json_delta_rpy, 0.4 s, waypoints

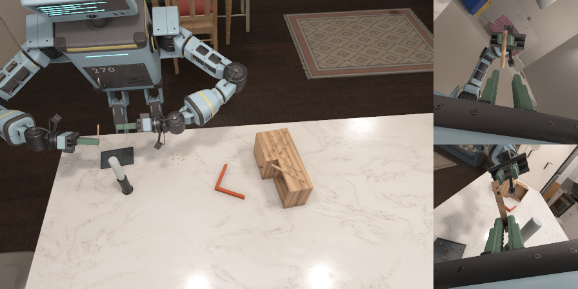R 471 -52 239, 2 98 -19, 75 11 66, 9. L 443 51 280, -1 -100 0, 64 -1 77, 24. Base. Camera 1219 349 1166, -60 5 -80, 9 100 -1

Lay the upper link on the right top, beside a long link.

{"right": {"position": {"x": -11.2, "y": 37.0, "z": 25.0}, "rotation": {"roll": 10.3, "pitch": -8.5, "yaw": 0.6}, "grip": 0.06}, "left": {"position": {"x": -0.4, "y": 0.3, "z": 0.2}, "rotation": {"roll": 0.1, "pitch": 0.1, "yaw": 0.0}}, "base": {"forward": 0.0, "left": -0.1, "turn_left": 0.0}}
